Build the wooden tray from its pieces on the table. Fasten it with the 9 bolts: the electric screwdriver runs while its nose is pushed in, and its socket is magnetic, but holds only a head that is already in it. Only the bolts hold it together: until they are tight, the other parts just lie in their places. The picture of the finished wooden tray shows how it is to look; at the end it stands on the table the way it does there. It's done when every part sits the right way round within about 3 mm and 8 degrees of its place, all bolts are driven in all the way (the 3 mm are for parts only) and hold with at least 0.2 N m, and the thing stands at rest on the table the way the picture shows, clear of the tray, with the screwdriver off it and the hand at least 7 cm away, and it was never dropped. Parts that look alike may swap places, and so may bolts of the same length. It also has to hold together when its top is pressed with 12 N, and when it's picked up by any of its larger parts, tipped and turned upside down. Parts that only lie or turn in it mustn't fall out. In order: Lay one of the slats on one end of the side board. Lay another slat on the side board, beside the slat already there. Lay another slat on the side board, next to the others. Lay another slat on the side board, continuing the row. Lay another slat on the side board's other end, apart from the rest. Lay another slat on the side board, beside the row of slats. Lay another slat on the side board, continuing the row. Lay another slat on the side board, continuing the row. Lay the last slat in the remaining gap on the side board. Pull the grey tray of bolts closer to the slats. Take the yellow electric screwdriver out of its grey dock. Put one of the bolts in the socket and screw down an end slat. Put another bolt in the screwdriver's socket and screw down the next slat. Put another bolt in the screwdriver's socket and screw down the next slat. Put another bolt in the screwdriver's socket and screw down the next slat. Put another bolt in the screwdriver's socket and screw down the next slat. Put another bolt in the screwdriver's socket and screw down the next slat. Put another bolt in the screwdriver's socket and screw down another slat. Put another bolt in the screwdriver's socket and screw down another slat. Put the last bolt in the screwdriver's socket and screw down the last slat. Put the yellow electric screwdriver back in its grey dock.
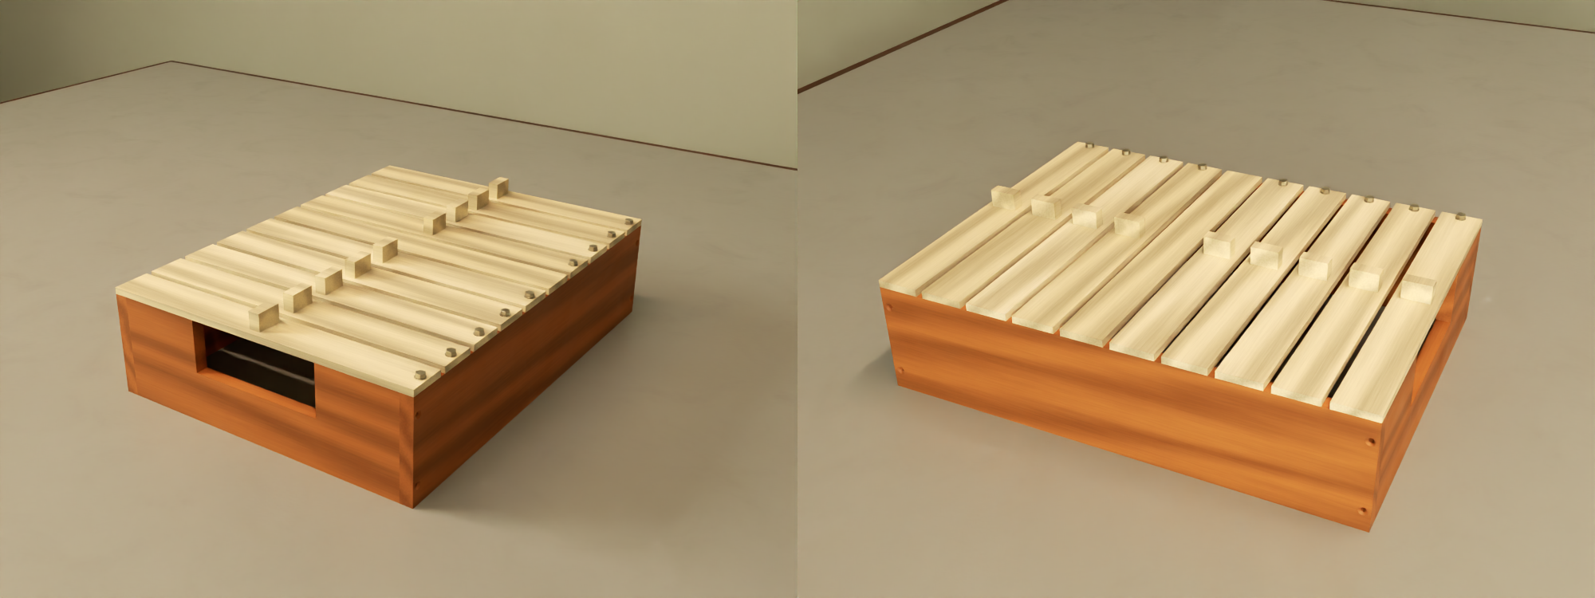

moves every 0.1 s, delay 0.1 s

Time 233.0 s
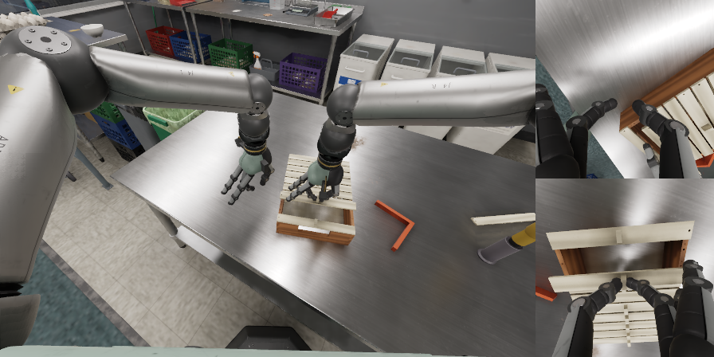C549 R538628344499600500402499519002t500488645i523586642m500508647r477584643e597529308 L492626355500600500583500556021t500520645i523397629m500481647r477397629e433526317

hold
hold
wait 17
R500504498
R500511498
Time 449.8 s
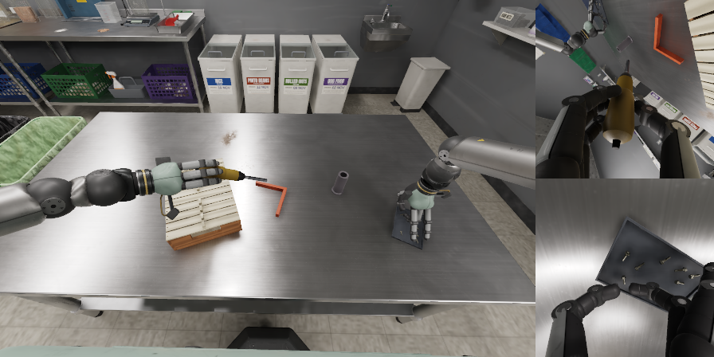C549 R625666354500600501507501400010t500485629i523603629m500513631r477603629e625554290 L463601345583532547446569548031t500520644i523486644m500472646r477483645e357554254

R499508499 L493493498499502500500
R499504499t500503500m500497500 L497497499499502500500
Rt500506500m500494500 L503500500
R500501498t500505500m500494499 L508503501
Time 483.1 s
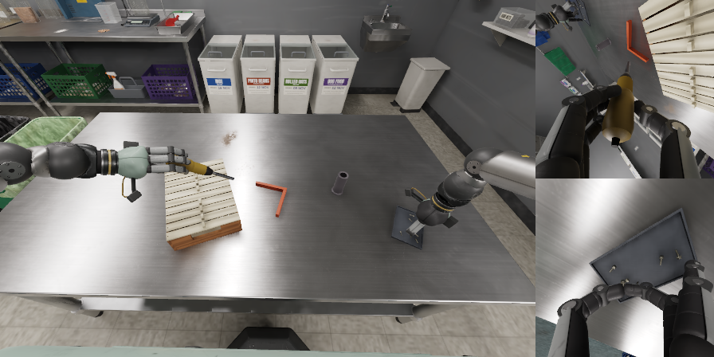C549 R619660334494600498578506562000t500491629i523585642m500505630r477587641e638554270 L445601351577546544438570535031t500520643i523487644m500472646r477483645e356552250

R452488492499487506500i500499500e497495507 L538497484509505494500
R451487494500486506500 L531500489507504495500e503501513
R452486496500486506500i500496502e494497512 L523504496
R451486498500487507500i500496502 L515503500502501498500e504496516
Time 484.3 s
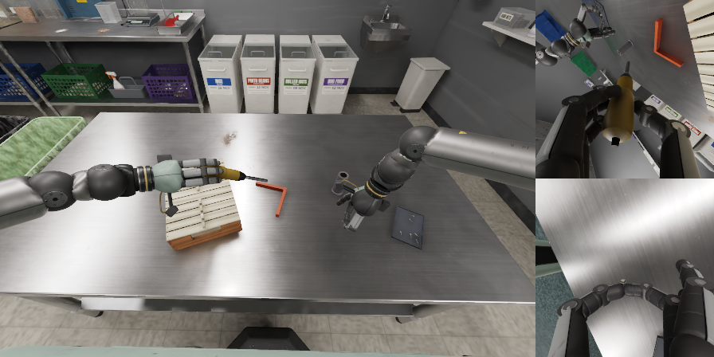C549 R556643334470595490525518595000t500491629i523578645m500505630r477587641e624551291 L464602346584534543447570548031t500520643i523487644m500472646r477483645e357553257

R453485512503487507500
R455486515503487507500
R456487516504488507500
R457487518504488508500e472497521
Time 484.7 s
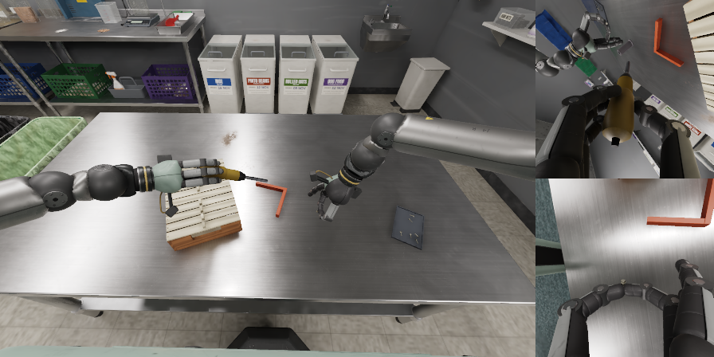C549 R536637340463592488505515599000t500491629i523578645m500505630r477587641e614550301 L464602346584534543447570548031t500520643i523487644m500472646r477483645e358553257

R459486520504488508500 Le500501502
R461486522504488507500
R461486522505489507500
R465491521505490507500 Lt500475489
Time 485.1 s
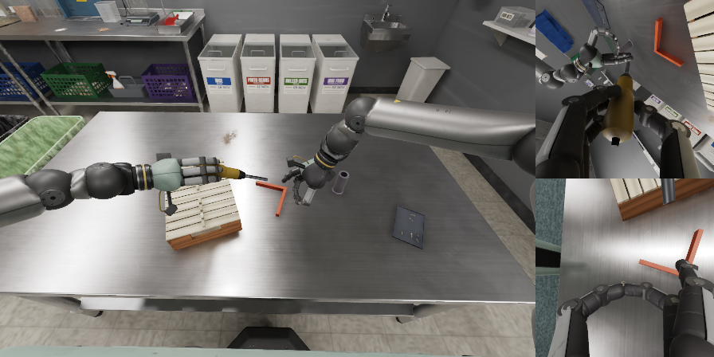C549 R517631349456588485485509598000t500491629i523578645m500505630r477587641e600547309 L464601346584534543447570548031t500520643i523487644m500472646r477483645e358553257

R469490522505490507500
R477493518503492505500
R485495513502495503500
R493496507502498502500
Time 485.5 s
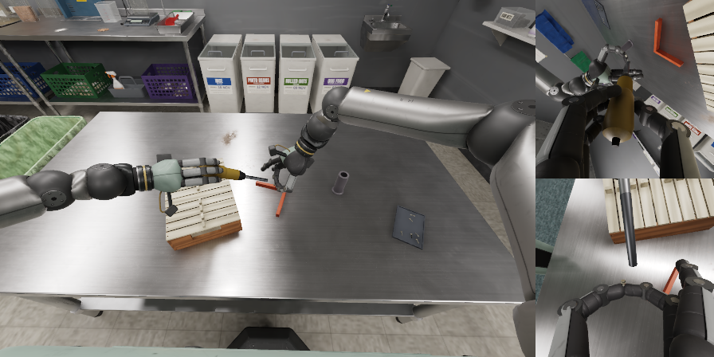C549 R505628358451585483472502596000t500491629i523578645m500505630r477587641e589546314 L464602346584534543447570548031t500520643i523487644m500472646r477483645e358553257

hold
hold
hold
hold
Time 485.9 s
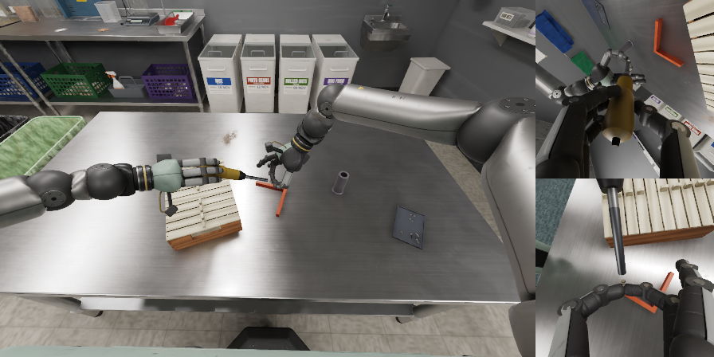C549 R504627359450585484471500596000t500491629i523578645m500505630r477587641e589546314 L464601346584534543447570548031t500520643i523487644m500472646r477483645e358553257

hold
hold
R501499499
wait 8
Li500502500
L502499499
L503501499
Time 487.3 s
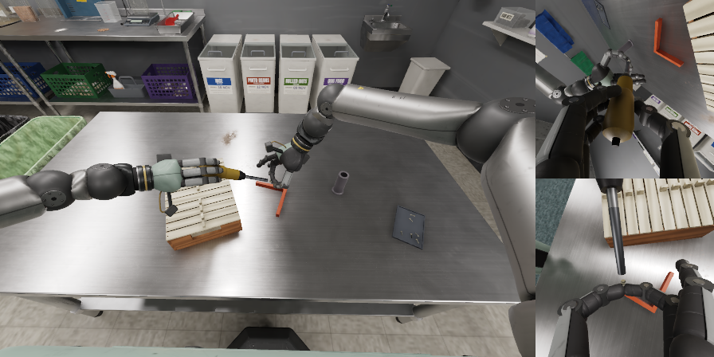C549 R504627359450585484471500596000t500491629i523578645m500505630r477587641e589546314 L464602346584534543447570548031t500520643i523487644m500472646r477483645e358553257

L504503499
R501498499 L505503500
L505501501
L505500501
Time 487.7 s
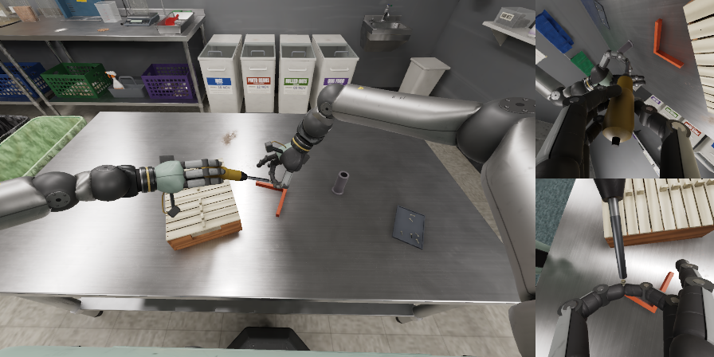C549 R504627359450585484471500596000t500491629i523578645m500505630r477587641e589546314 L465603346584534543447570548031t500520643i523487644m500472646r477483645e358553259

L505500500
L506501500
L507501500
L506502500
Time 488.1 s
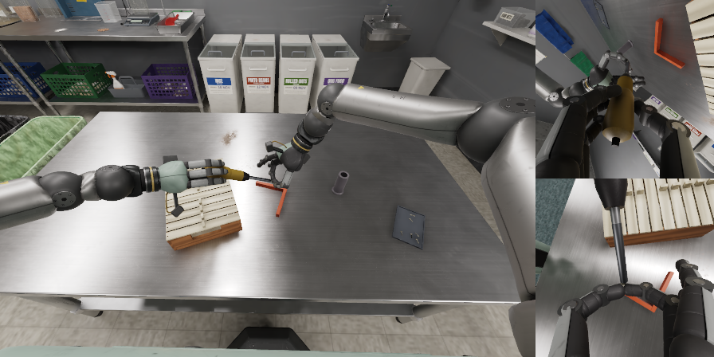C549 R504627359450585484471501596000t500491629i523578645m500505630r477587641e589546314 L467604347584534543447570548031t500520643i523487644m500472646r477483645e359553261

L506502500
L506503500
L506502499
hold
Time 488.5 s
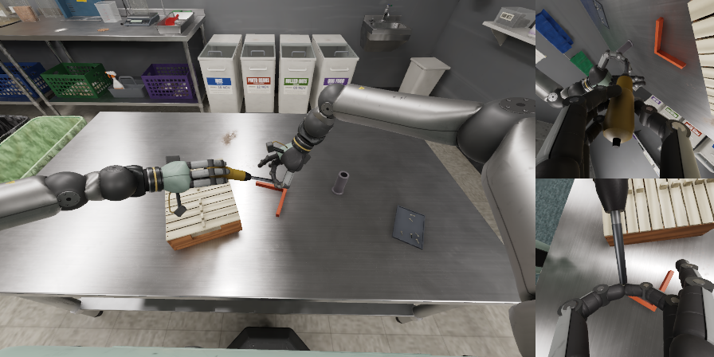C549 R505627359450585484471501596000t500491629i523578645m500505630r477587641e589546314 L468605347584533543447570548031t500520644i523487644m500472646r477483644e359553262

Lt500474488
R497498497t500506497
Rm500492496
Rt500505497
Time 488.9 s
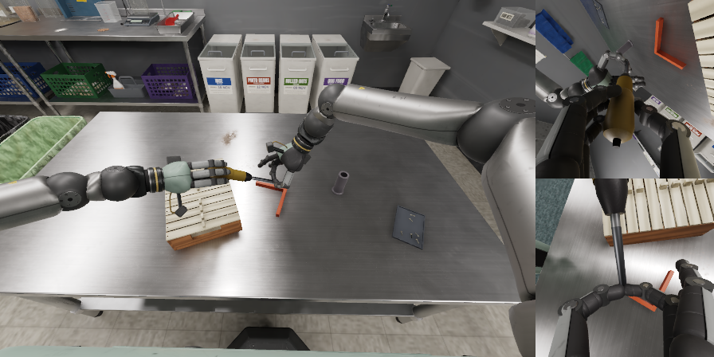C549 R504628359450585484471501596000t500492628i523578645m500505630r477587641e589547314 L468605347584533544447570548031t500520643i523487644m500472646r477483645e359554262

R498497498t500504498m500493496 L503499498
Rt500502499i500503498m500496498r500503498 L500498497i500503499
Ri500506497m500494497r500505497 L499497497
Rt500503498m500494496
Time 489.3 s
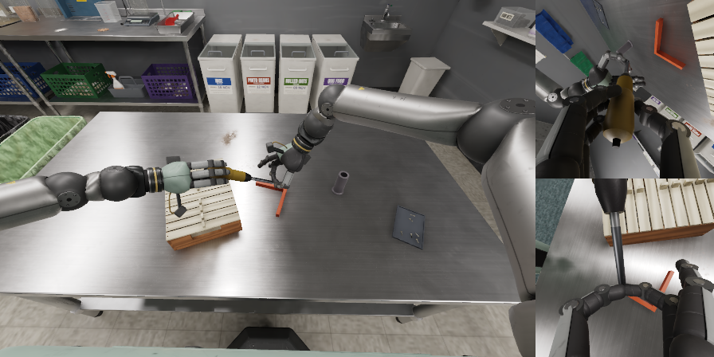C549 R504627359450585484471501596000t500493628i523579645m500504630r477588641e589546314 L467605347584534543447570548031t500520643i523487644m500472646r477483645e359553261

Rm500493496
Rt500504498i500500499m500492495r500501499
Ri500498501r500498501 L502498499
Rt500505497i500496502r500497502
Rr500495503
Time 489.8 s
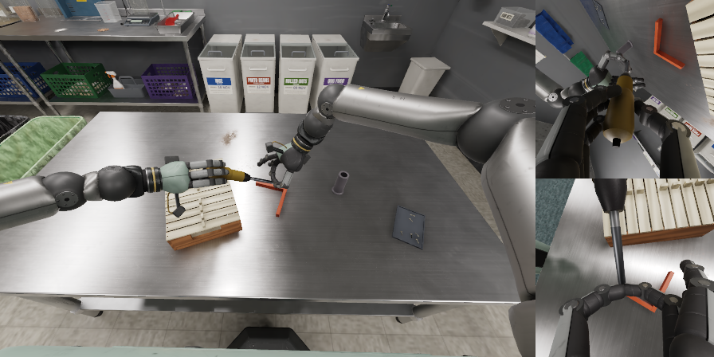C549 R504627359450585484471501596000t500493628i523582643m500504630r477590639e589546314 L467604347584534543447570548031t500520643i523487644m500472646r477483645e359553261

Ri500497501m500491495r500495503
Ri500498501
Rr500496502
hold
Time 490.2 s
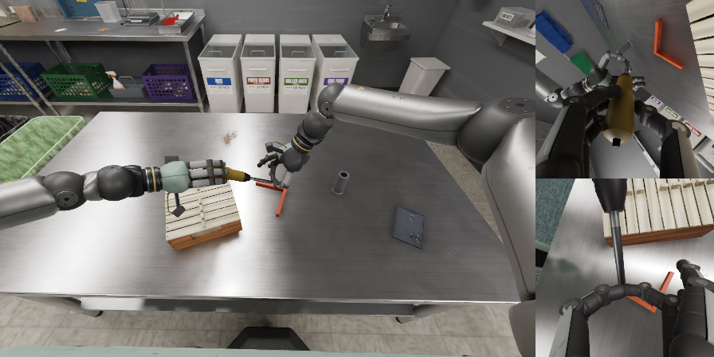C549 R504627359450585484471501596000t500493628i523579645m500504630r477584643e589546314 L467604347584534543447570548031t500520644i523487644m500472646r477483645e359553261

Ri500499500r500497502
Rr500497502
hold
Rr500499500
Rr500501499
Rr500501499
Rr500499500
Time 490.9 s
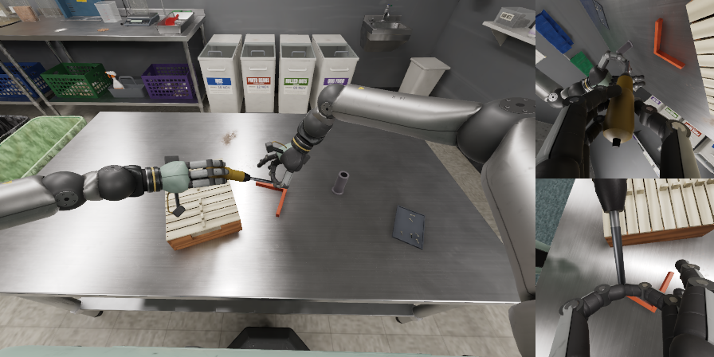C549 R504627359450585484471501596000t500493628i523578645m500504630r477580644e589546314 L467604347584534543447570548031t500520643i523487644m500472646r477483645e359553261

Rr500497501
Rr500497501
Rr500497501
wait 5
Ri500501500m500492495r500502499
Rt500500499i500509496m500498497r500510495 L501499498
Rt500494500i500515492m500506499r500518490
Rt500492501i500518489m500510500r500518489 L501498498
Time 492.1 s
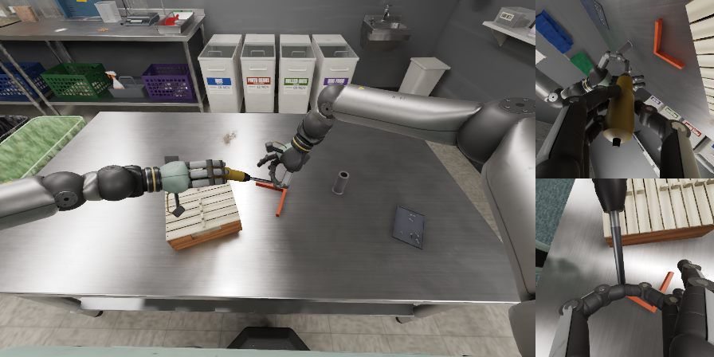C549 R504627359450585484471500596000t500493627i523585641m500505630r477586641e589546314 L467604347584534543447570548031t500520644i523487644m500472646r477483645e359553261

R501499498i500515489r500513491 L500497498
R502500499t500494501i500512491r500510492 L498496498
R504502500 L495494498
R507503500t500498500 L492493497
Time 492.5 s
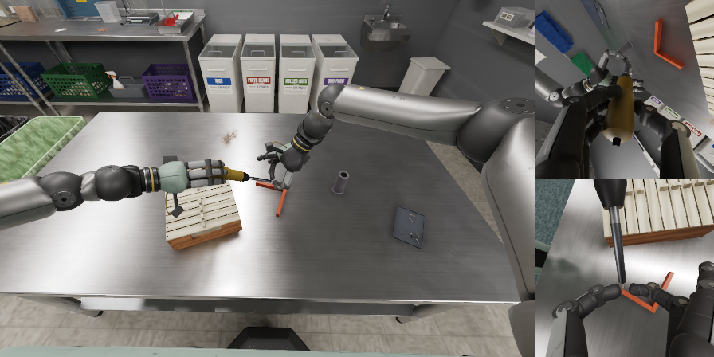C549 R504628359450585484471500596011t500485629i523602629m500513630r477601630e589547314 L466603346584534543447570548031t500520644i523487644m500472646r477483645e358553259

R509502500 L492493496501499500500
R510498498500502499500 L493495497500498501500
R514494497499504498500 L491497499500496504500
R522490497497506496500 L485497500499493507500
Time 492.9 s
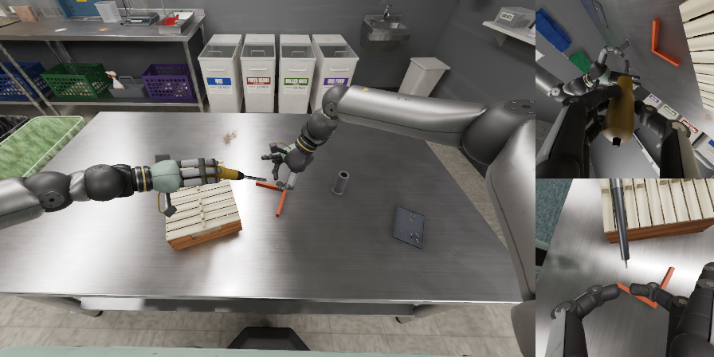C549 R509627359451586485473502596011t500484629i523603629m500514630r477602629e592546313 L462602346581536546444569546031t500520644i523487644m500472646r477483645e357553255

R532490497497508495500 L478497500499491510500
R540493495496509494500 L472497501498488512500
R545497493496510493500e521492489 L469497501498487513500
R547501493496511493500 L468498501498486514500
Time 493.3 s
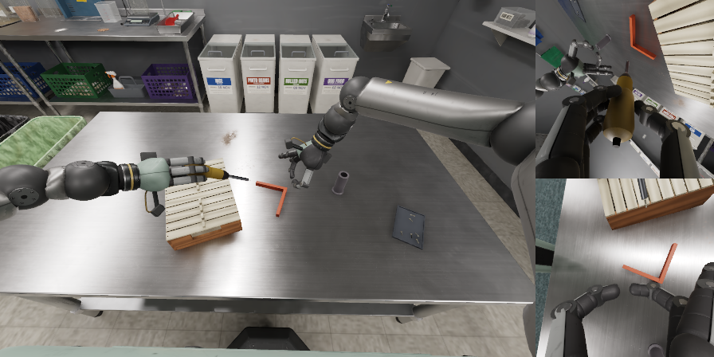C549 R524625358456589486487509599011t500484629i523603629m500514630r477602629e601543309 L450602347565550557426559533031t500520644i523487644m500472646r477483645e356552247

R548503493496512493500 L468498502498486514500
R547504493496512493500 L470498502498487514500
R547504494497512493500e518495487 L470498503498487514500
R546505495497512493500 L472498501498487513500e501496508
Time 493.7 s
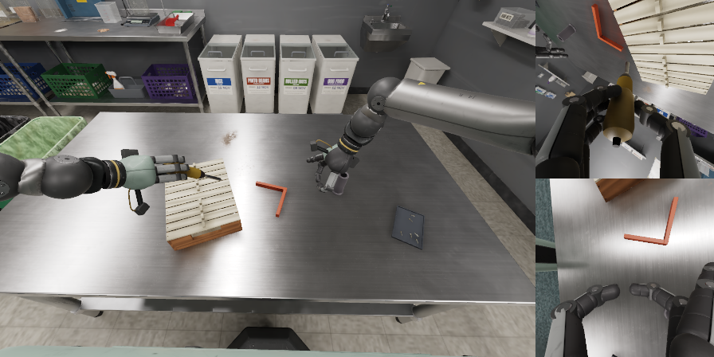C549 R545628356463592489506514599011t500484629i523603629m500514630r477602629e611543302 L435603349541563566411542515031t500520644i523487644m500472646r477483645e355551245

R546507495497512493500 L471498501498486513500
R547509493497512493500 L469498502498486514500
R546507494498512493500e514498488 L470497503498486514500
R546508494498512493500 L470499502498486514500e505491524
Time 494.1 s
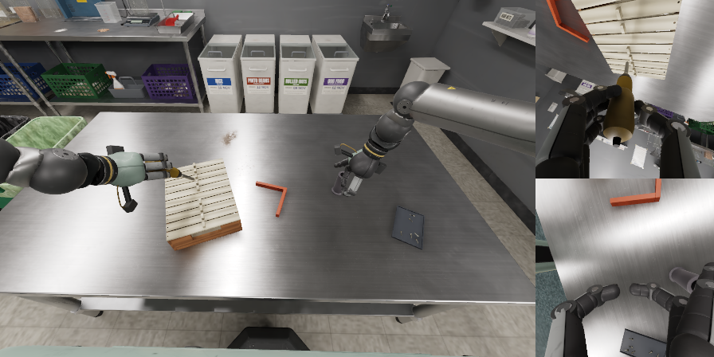C549 R565632354471595491526517595011t500484629i523603629m500514630r477602629e619544296 L421604350513571570403524495031t500520644i523487644m500472646r477483645e356549249

R546509495498512493500e511500488 L473501501498488513500
R548511494498513493500 L477504501499490511500r500510497e506497522
R547508496499513493500 L485502502500493507500
R549512494499513493500 L492504501500496504500
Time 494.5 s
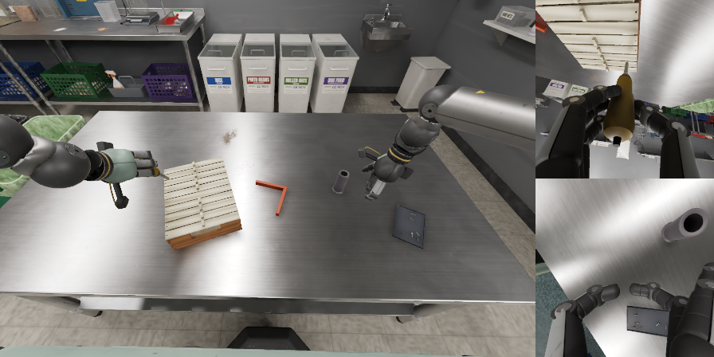C549 R585634352479598493545516588011t500484629i523603629m500514630r477602629e625542290 L411602351493572569402509480031t500520644i523487644m500472646r477484645e358545256

R548514494499513494500 L497505498499498502500
R546514495500513494500 L500502498
R545514495500513493500e507503492
R543514494500513493500
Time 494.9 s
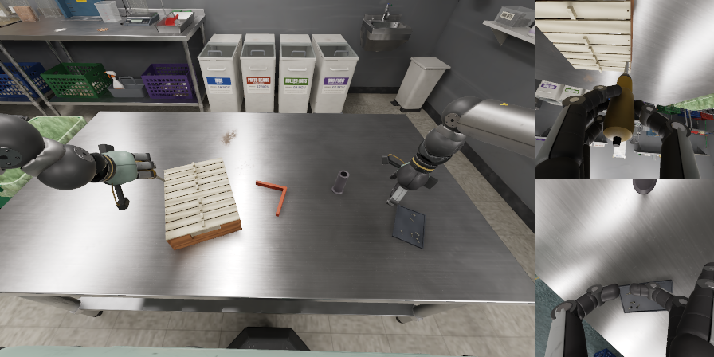C549 R605640350487599496563512577011t500484629i523603629m500514630r477602629e629545285 L409605351490573568403507478031t500520644i523487644m500472646r477484645e358545258

R543515494501513494500 L500498499
R543519493501513494500
R541522494501513494500
R534523495501512495500 Li500504498
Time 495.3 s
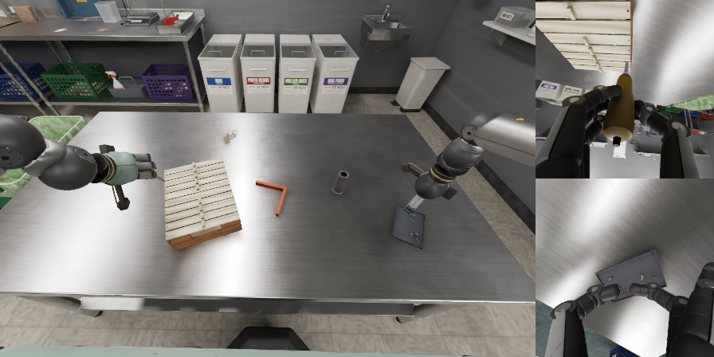C549 R624649348495600498577505563011t500484629i523603629m500514630r477602629e632549281 L409605351490573568403507478031t500520644i523487644m500472646r477484645e358545258

R526524497501509495500
R515523499501506497500e496508505
R507521500501504498500
R502514499
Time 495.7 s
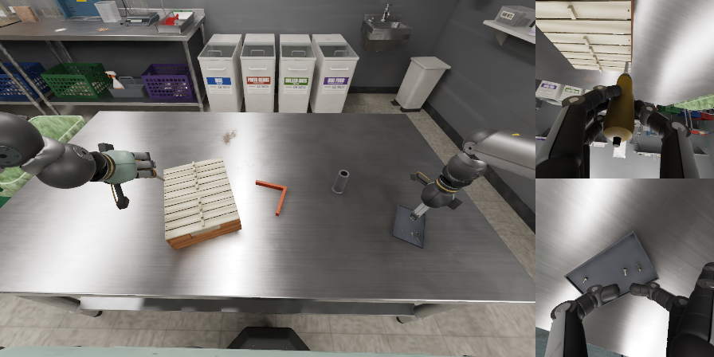C549 R632657348499600499584501555011t500484629i523603629m500514630r477602629e631550282 L409603351490573568403507478031t500520644i523487644m500472646r477484645e358544258

R500507499 L500497499501500501500
R500503498 Le500495503
Re498501502
hold
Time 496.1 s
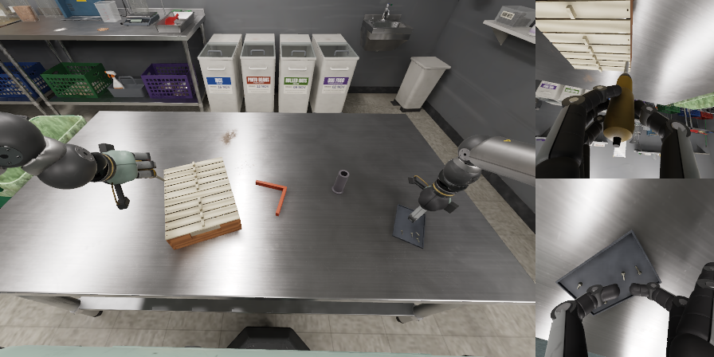C549 R632661348500600500584500554011t500484629i523603629m500514630r477602629e630553283 L410605351490572568403506478031t500520644i523487644m500472646r477484645e358545258

hold
hold
hold
Lm500528490
hold
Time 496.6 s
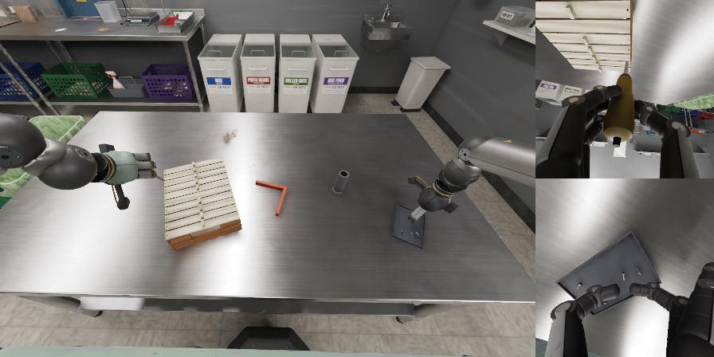C549 R632661348500600500584500555011t500484629i523603629m500514630r477602629e631553282 L409604351490572568403506478031t500520644i523487644m500472646r477484645e358545258

hold
hold
Lr500510496
hold
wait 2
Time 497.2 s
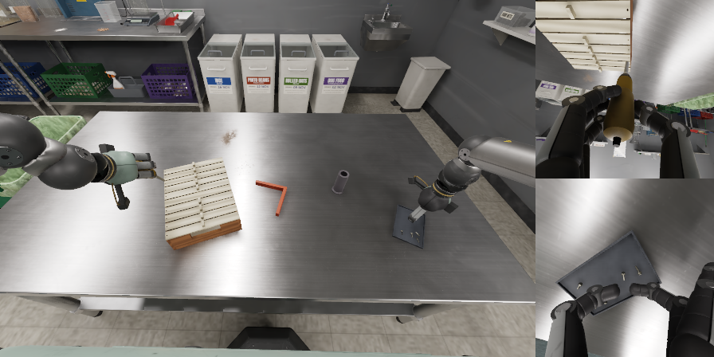C549 R632661348500600500584500555011t500484629i523603629m500514630r477602629e631553282 L409604351490572568403506478031t500520644i523487644m500472646r477484645e358545258

hold
hold
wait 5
L500499497
L499501494
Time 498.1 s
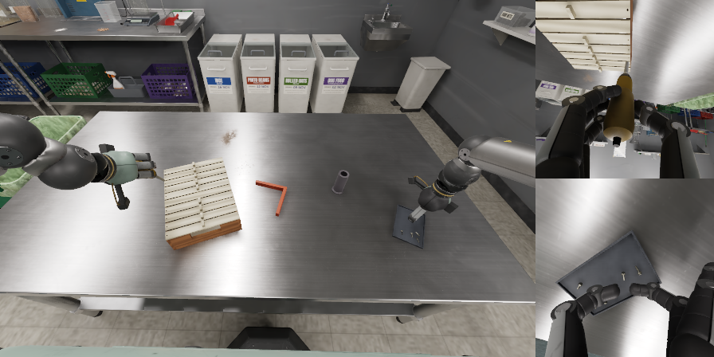C549 R632661348500600500584500555011t500484629i523603629m500514630r477602629e631553282 L409604351490572568403506478031t500520644i523487644m500472646r477484645e358545258

L499503494
L499504496
L499504498
L500503500
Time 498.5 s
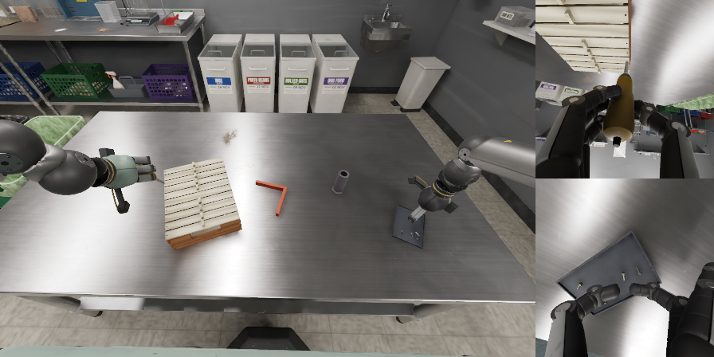C549 R632661348500600500584500555011t500484629i523603629m500514630r477602629e631553283 L409606350489572568403506478031t500520644i523487644m500472646r477484645e357546257

L500503501
L500502501
L499501500
L500500500
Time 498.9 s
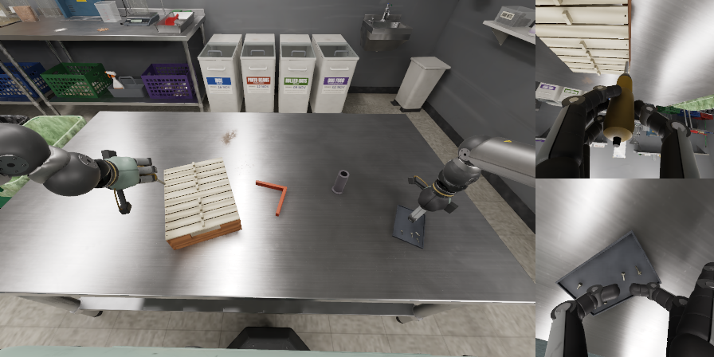C549 R632661348500600500584500555011t500484629i523603629m500514630r477602629e631553282 L409608351489572568403506478031t500520644i523487644m500472646r477484645e357547257

L500501500
L500501500
L500501499
L500500499
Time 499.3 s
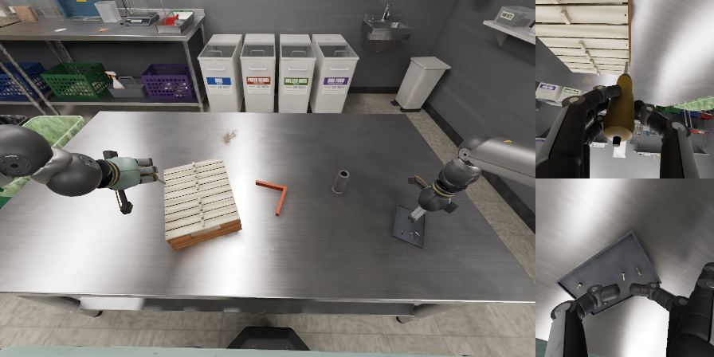C549 R632661348500600500584500555011t500484629i523603629m500514630r477602629e631553283 L409609351489572568403506478031t500520643i523487644m500472646r477484645e357547257

L500500499
hold
L500500500
hold
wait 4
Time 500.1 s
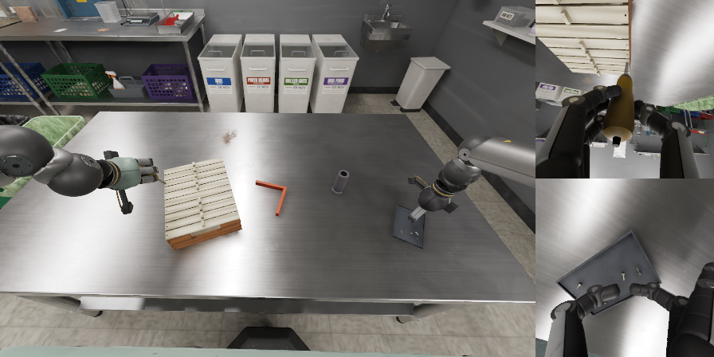C549 R632661348500600500584500555011t500484629i523603629m500514630r477602629e630553283 L409609352489572568403506478031t500520643i523487644m500472646r477484645e357547258

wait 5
L499498503498500499500
L497493512492499499500
L496489521487499498500
R500500500 L495488527484499497500
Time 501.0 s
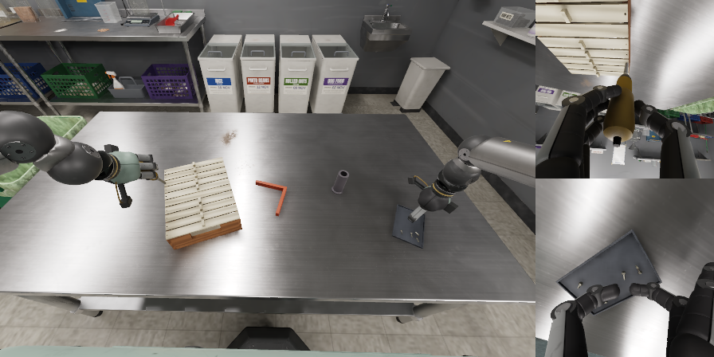C548 R632661348500600500584500555011t500484629i523603629m500514630r477602629e630553283 L408607356490579560403506477031t500520643i523487644m500472646r477484645e360544265

L493491528483499496500
L492492529483500496500e521482537
L491494528483500496500e525479538
L491496528483500496500e531477540
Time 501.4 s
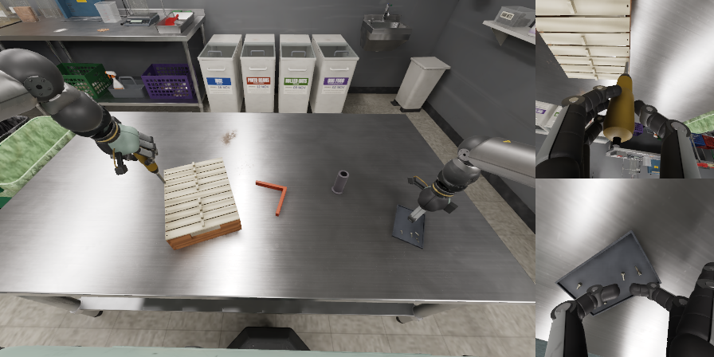C549 R632661348500600500584500555011t500484629i523603629m500514630r477602629e630553283 L405604368495593538403505476031t500520644i523487644m500472646r477484645e368536280

L494494525486500496500
L496495514492499498500e521488522
hold
hold
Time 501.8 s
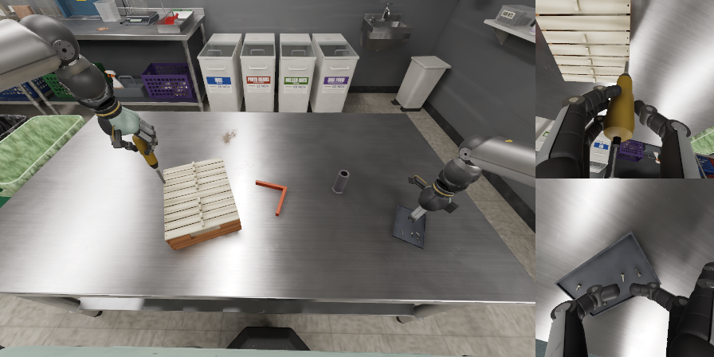C549 R632661347500600499584501555011t500484629i523603629m500514630r477602629e631553281 L403603374499597524404505474031t500520644i523487644m500472646r477484645e376530288

L500497498502500500500
hold
hold
hold
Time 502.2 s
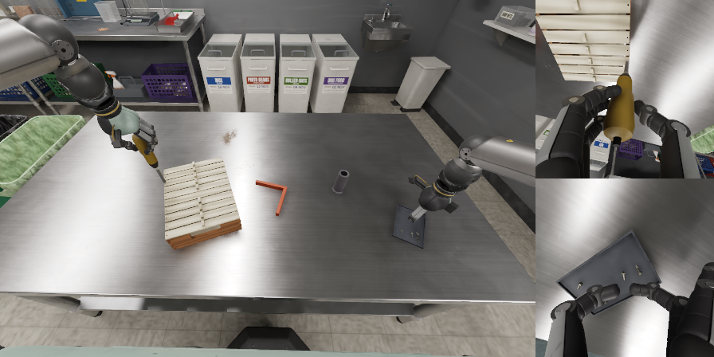C549 R632660348500600500584500555011t500484629i523603629m500514630r477602629e631553282 L403603374499597525404506474031t500520644i523487644m500472646r477484645e376530288

hold
hold
hold
hold
hold
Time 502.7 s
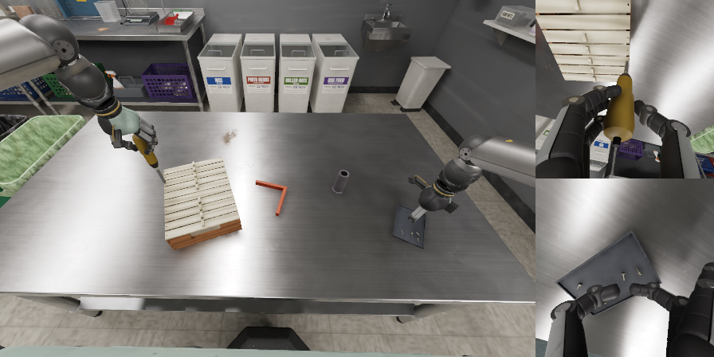C549 R632661348500600500584500555011t500484629i523603629m500514630r477602629e631553282 L403603374499597525404506474031t500520644i523487644m500472646r477484645e376530288

Li500503499
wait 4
L500501499
L500505498e502498502
L500506498
L499506498e503497502
L499506499
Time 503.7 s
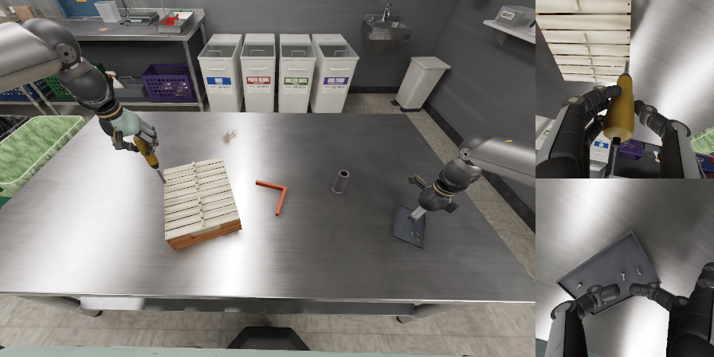C549 R632661348500600500584500555011t500484629i523603629m500514630r477602629e630553283 L404604374499597525404506474031t500520643i523486644m500472646r477484645e376529289

Le503496503
Le503495503
Le503495502
L498505498
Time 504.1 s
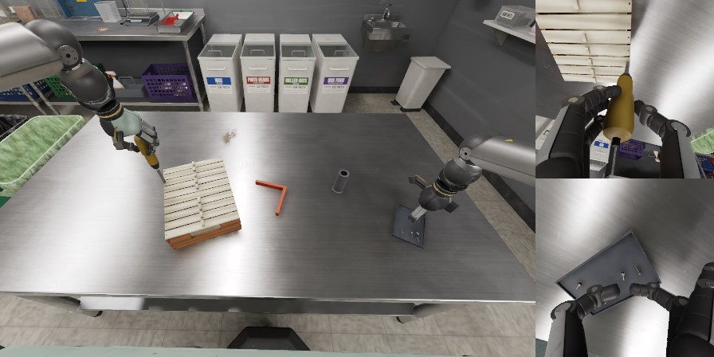C549 R632660348500600500584500555011t500484629i523603629m500514630r477602629e630553283 L404604375499597525404506474031t500520643i523487643m500472646r477484645e377527288

hold
hold
hold
hold
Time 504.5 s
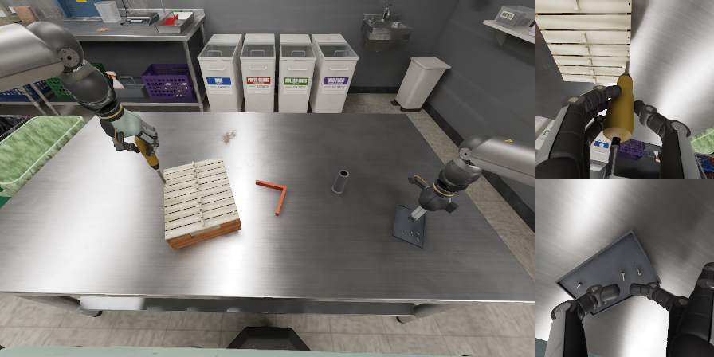C549 R632661348500600500584501555011t500484629i523603629m500514630r477602629e630553283 L404604374499597525403506474031t500520643i523486643m500472646r477484645e377526288

hold
Li500503500
hold
L498504499
